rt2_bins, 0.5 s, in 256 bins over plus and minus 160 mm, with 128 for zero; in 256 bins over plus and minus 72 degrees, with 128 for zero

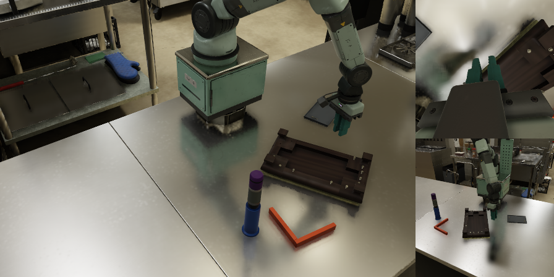R 403 189 86, 1 3 -100, 99 -13 0, 15. Camera 972 -709 882, -63 42 -65, 56 83 0

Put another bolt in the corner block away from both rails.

0 92 141 127 104 131 175 216
